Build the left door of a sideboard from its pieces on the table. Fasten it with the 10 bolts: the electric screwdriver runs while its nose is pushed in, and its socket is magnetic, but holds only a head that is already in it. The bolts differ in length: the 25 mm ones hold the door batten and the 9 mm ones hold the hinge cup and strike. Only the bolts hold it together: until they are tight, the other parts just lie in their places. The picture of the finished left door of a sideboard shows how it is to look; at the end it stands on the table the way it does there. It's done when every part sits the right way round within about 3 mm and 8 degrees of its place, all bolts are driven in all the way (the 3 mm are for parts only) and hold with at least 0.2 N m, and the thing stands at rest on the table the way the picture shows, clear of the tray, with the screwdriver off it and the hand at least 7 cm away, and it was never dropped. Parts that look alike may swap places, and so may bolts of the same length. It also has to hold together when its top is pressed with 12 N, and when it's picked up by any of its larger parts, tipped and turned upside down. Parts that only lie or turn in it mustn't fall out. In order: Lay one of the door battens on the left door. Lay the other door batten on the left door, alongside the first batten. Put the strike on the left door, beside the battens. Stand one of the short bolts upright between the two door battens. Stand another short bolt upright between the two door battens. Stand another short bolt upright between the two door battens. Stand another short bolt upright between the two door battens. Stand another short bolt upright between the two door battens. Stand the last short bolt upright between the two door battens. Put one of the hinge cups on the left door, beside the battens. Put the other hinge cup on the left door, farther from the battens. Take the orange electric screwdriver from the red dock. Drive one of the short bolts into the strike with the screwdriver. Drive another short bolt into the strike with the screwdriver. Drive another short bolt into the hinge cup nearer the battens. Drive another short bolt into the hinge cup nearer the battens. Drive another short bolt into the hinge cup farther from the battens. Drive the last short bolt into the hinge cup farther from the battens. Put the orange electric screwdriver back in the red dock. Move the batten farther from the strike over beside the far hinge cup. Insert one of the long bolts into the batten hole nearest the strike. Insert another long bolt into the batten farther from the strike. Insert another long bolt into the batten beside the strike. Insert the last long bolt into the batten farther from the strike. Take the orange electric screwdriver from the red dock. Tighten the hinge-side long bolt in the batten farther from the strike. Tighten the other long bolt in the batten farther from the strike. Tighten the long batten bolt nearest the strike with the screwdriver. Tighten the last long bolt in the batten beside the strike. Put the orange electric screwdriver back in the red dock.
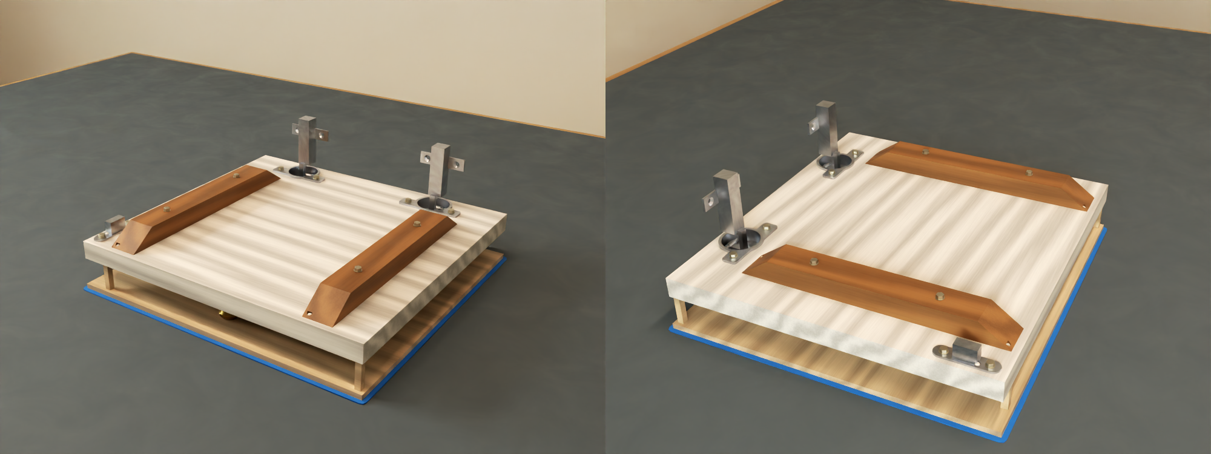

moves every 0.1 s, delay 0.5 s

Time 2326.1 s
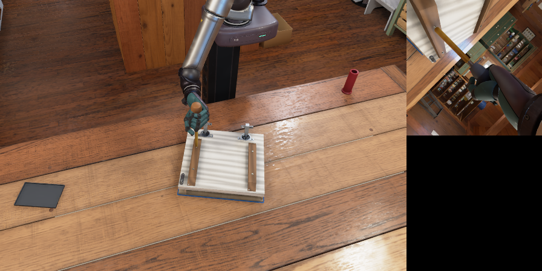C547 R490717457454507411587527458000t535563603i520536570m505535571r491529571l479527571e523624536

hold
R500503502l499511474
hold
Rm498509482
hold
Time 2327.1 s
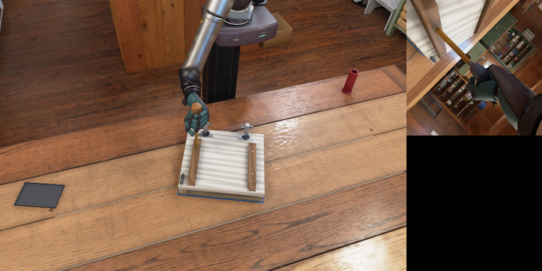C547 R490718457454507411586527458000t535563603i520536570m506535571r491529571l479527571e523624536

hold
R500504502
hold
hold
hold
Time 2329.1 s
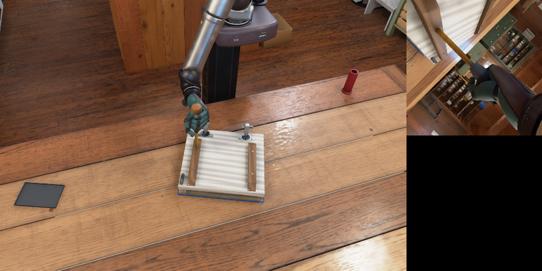C547 R490718457454507411586527458000t535563603i520536570m506535571r491529571l479527571e523625536

hold
hold
hold
hold
Rl500511474
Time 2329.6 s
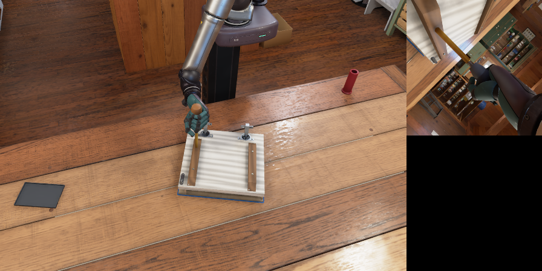C547 R490719457454507411586527458000t535563603i520536570m506535571r491529571l479527571e523625536

hold
hold
hold
Rr499513475
hold
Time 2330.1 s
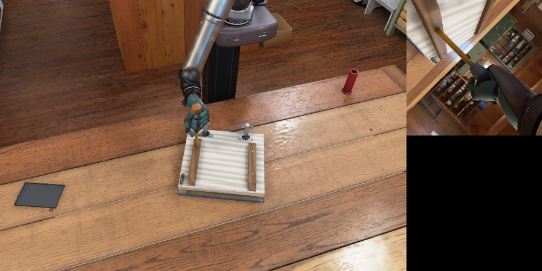C547 R490719457455507411586527458000t535563603i520536570m505535571r492529571l479527571e523625535

Rl499511474
hold
R500500501
R500499501500500500500
R500498502i501508488
R500498502
R501497502500501500500
R501496502m498509481
R501493502
R500491501
R500488501r498513475
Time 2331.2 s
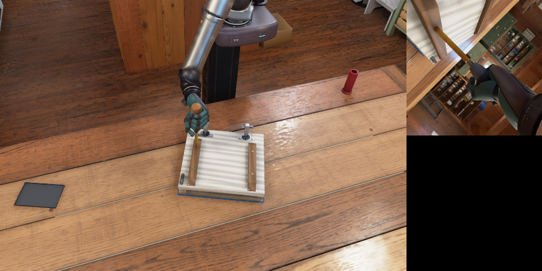C547 R490718457455507411587527458000t535563603i520536569m506535571r492529571l479527571e523624536

R500490502
hold
hold
R500498501
hold
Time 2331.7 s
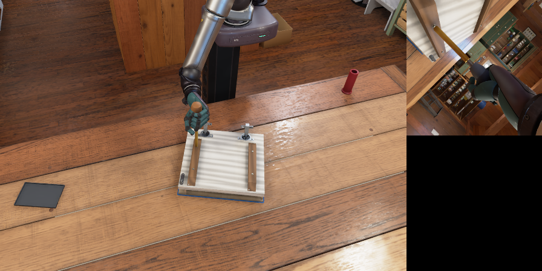C547 R490715457454507412586527457000t535563603i520536569m506535571r492529571l479527571e524622537

Ri500509489l498511474
hold
hold
hold
Rl499511474
Ri501509489
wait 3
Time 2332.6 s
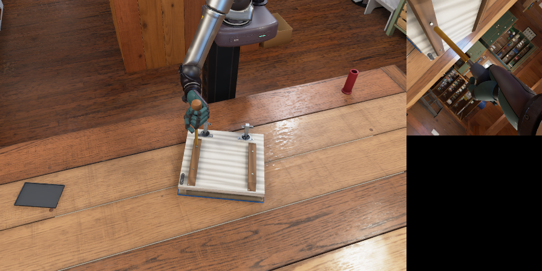C547 R490714458454507412586527457000t535563603i520536570m505535571r491529571l479527571e524621538

Rm497509482
hold
hold
hold
hold
hold
hold
Rr498513475
Rm498509481
hold
hold
hold
Rl500511474
hold
hold
hold
hold
Rl499511474
hold
hold
hold
hold
hold
hold
hold
hold
Rm499509481
hold
hold
hold
hold
hold
Rm498509482l498511474
hold
hold
hold
hold
Rl499511474
hold
hold
hold
hold
hold
hold
hold
Rm497509482
hold
hold
hold
hold
hold
hold
hold
Rm498509481
hold
hold
Rl500512474
hold
hold
hold
Rl499511474
hold
hold
hold
Rl499511474
hold
Ri500509490
hold
hold
hold
hold
hold
Ri501509489m499509481
hold
Rl498511474
hold
hold
hold
Rl499511474
Rm498509482
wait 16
Rm497509482r499513475l500511474
hold
hold
hold
Rl499511474
hold
hold
Rm498509481
hold
Rr498513475
hold
hold
hold
Ri501508488
hold
hold
hold
Rl498511474
hold
hold
hold
hold
Rl499511474
hold
Ri500509489
hold
hold
hold
hold
Ri501509489
hold
hold
hold
hold
hold
hold
Rm499509481
Rl500512474
hold
hold
hold
Rl499511474
Rm498509482
hold
hold
Rr497513475l499511474
hold
hold
hold
Rl498511474
Rr498513475
hold
hold
Rm498509482
Rl499511474
hold
hold
Rr499513475
hold
hold
hold
hold
hold
hold
Rm497509482
hold
hold
Rl500512474
Rr498513475
hold
hold
Rm498509481l499511474
hold
hold
hold
Rl499511474
hold
hold
hold
hold
hold
hold
Rl498511474
hold
hold
hold
hold
Rl499511474
hold
hold
hold
hold
Rm499509481
hold
hold
hold
hold
hold
Rm498509482
Rl500512474
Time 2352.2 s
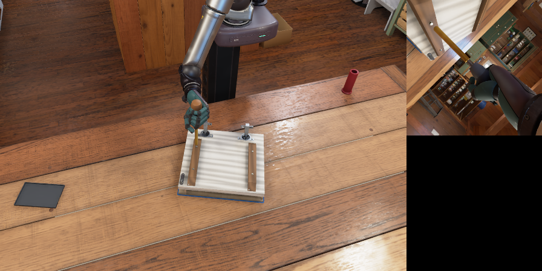C547 R490714458454507412586527457000t535563603i520536570m505535571r491529571l479527571e524621538

hold
hold
hold
hold
Rl499511474
hold
Rl498511474
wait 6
Rm497509482
hold
hold
hold
hold
hold
R501495501
R501489501m498509481l499511474
R502481502
R505475504
R516473510i500509490
R530473518
R543476526
R551481531
R554486533e522475525
R555489533l500512474
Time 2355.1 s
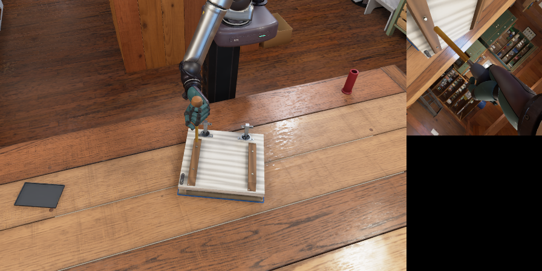C547 R491708458454507412586528457000t535563603i520536570m505535571r491529571l479527571e526615542

R555491533i501509489
R556491533
R556492533
R557492533
R557493533l499511474
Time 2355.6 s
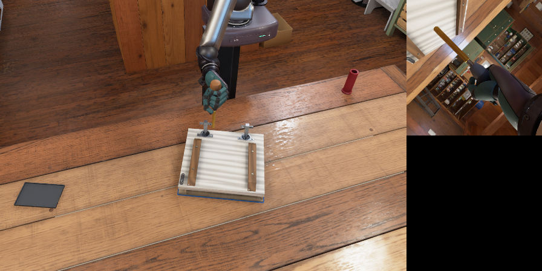C547 R511700470454507412586527457000t535563603i519536570m505535571r491529571l479527571e536603553

R557493534m499509481
R556495534
R555496533
R555496533500499500500e519496519
R555496533l498511474
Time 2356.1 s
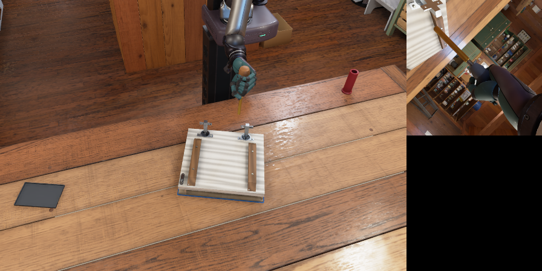C547 R535696484454507412586527457000t535563603i520536570m505535571r491529571l480527571e547596564

R556496533
R555496533
R556497534m498509482
R556497534
R557497535
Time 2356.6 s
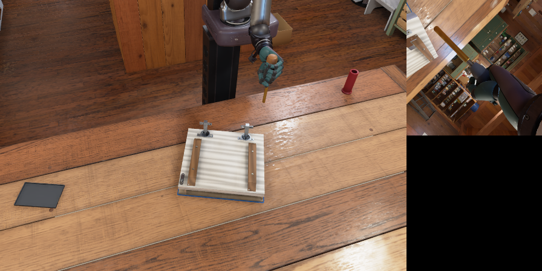C547 R560694498455507411586527458000t535563603i520536570m506535571r491528571l479527571e557593573

R557497535
R556496535
R555496534l499512474
R555497534
R555497533e524512504
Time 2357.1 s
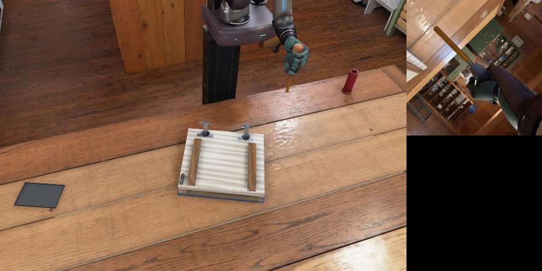C547 R585693513455506411587527458000t535563603i520536570m506535571r491528571l479527571e566593581

R555497534
R555497534
R555497535
R554499536r497514476
R554500536500500499500
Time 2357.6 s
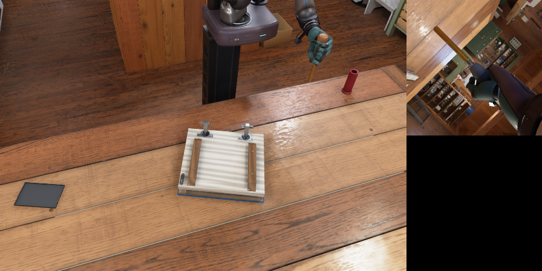C547 R609692528455506411587527458000t535563603i520536570m506535571r492527570l479527571e577597585

R556501536
R557502535
R556504534
R552507531
R546511528r498514477
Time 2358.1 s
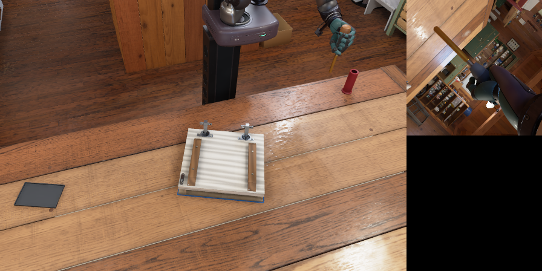C547 R636691545455506411586527458000t535563603i520536570m506535571r491527570l479527571e589604588

R535515521
R521518513i501508488
R510518506
R502516502
R500512501
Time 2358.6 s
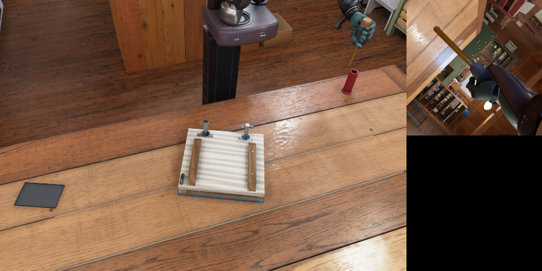C547 R660694559454506411586527457000t535563603i520536570m506535571r491527570l479527571e604616593

hold
hold
Rr498514478
hold
Rm498509482
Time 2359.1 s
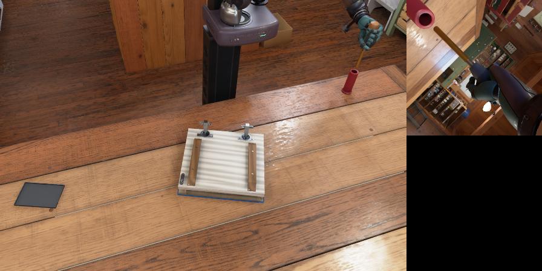C547 R666701562454506411586527457000t535563603i520536569m506535571r491527570l479527571e610624595

hold
hold
hold
hold
hold
hold
Rr498515479
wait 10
Rm497509481
hold
hold
Ri501509489
Rm498509481
hold
hold
hold
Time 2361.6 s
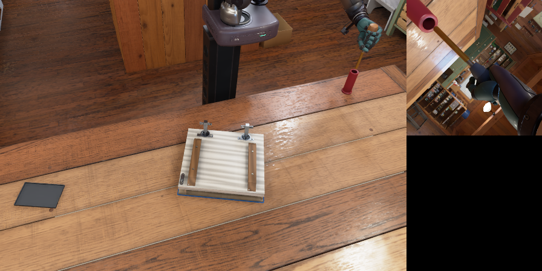C547 R666702562454506411587526457000t535563603i520536570m505535571r492528570l479527571e610624595

hold
R498502500r498515479
R497507498
R496513498i501508489
R497516498
R498522499
R499529500
R499536501
R499541501m499509481
R499539501r497515480
R498535500501499500500
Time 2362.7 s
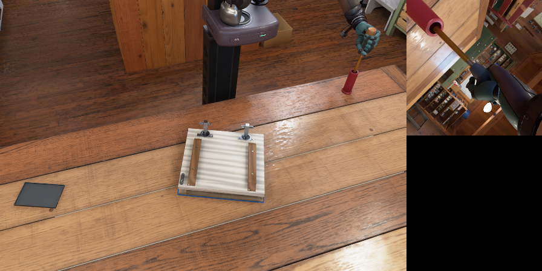C547 R665710562454506411587527457000t535563603i520536570m505535571r492528571l479527571e612628595

R498526500
R497520500
R498514500
R498511501
R499508501
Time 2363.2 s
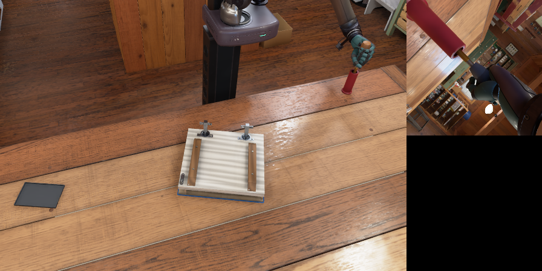C547 R665725562454506411587527457000t535563603i520536570m506535571r491528571l479527571e618640596

Rr498514479
hold
hold
hold
hold
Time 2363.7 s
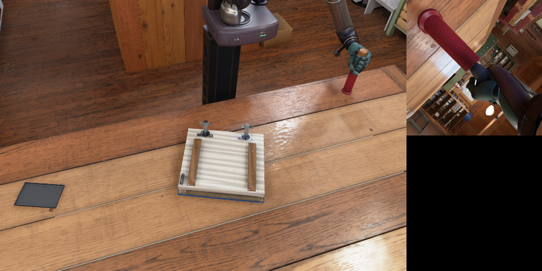C547 R665732562455506411587527458000t535563603i520536570m506535571r491528571l479527571e620645596

Ri501508488
Rm498509481
R498499500i500503496m500501497r499506492l499508486
Rt499499503i500501503m500501499
R498499500499500500500t498485514i500502527m500502511r499505499l499508487
Rt492458523i502525550m499524541r498512527l500503504
Rt485441518i503556551m499552550r496542547l497521530
Rt485447508i504563529m499561539r498563545l494556534
Rt488463498i499545504m499542513r499558523l493565522
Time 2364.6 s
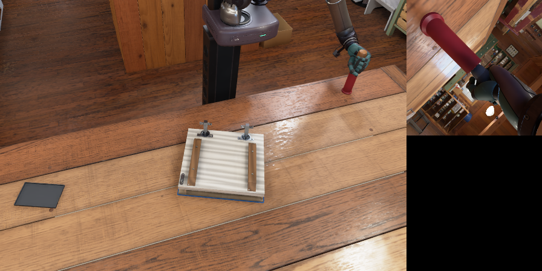C547 R665733562455507411587527459000t535563604i520537571m506536573r491530573l478530573e620645596

Rt493481496i498519497m500523501r499532503l497551500
Rt496490497i498508498m500513499r500515498l501519495
Rr500510498l502506497
Rl500504498
Rm500501500r500504499l500504498
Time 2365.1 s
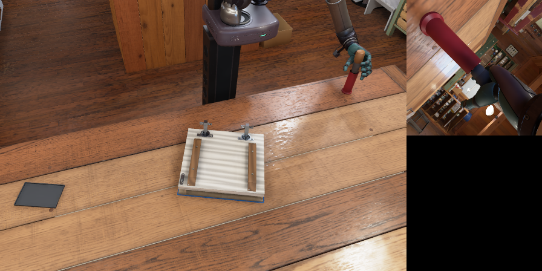C547 R665733562455506411587527458089t518494625i522601626m504596626r488594624l471590608e621646596

R499500501
R504499509
R510498520
R518497533
R523497541
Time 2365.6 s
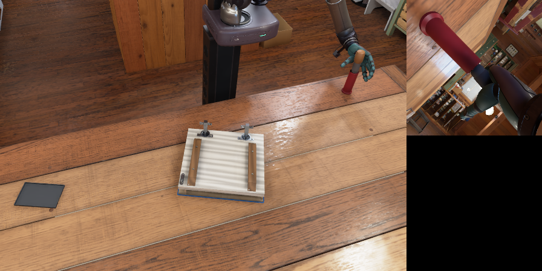C547 R665733562455506411587527458096t516487623i521604625m504607625r488606622l472604602e621646596

R523496544
R520496543
R516496536
R511497528
R507498516
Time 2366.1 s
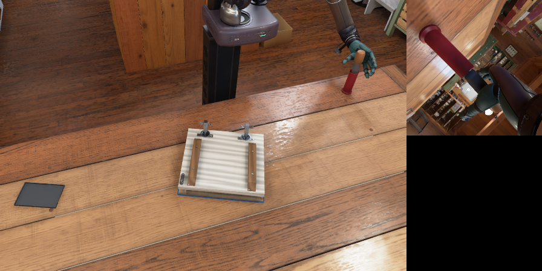C547 R670732571455506411587527458096t516487623i521604625m504607625r488607621l472604602e622649602

hold
R500499501
hold
hold
hold
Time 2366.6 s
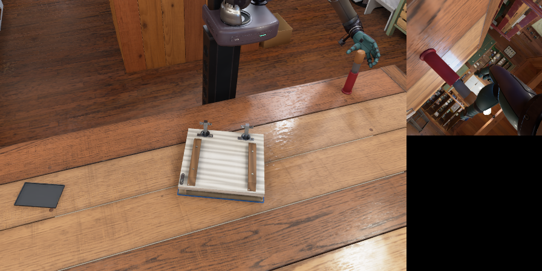C547 R678731586455506411587527458096t516487623i521604625m504607625r488607621l472604602e623654611

hold
hold
hold
hold
hold
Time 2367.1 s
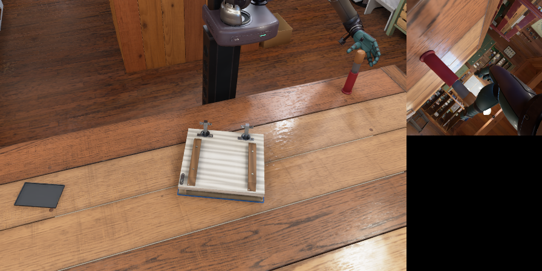C547 R678731586455506411587527458096t516487623i521604625m504607625r488607621l472604602e623655611

hold
hold
hold
hold
hold
